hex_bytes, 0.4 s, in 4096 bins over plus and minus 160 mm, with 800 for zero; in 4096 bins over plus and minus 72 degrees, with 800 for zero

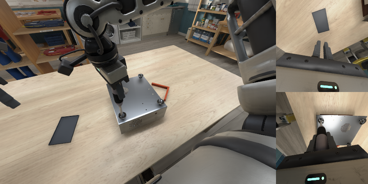R -66 234 232, 10 99 8, -61 0 79, 31. L -377 230 184, 0 100 0, 93 0 -36, 12. Base. Head -27 45. Camera 500, 0 71 71, 100 0 0

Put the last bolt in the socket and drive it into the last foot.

80D7FA82E800800800FE5800800800800800800E4D800800800800800
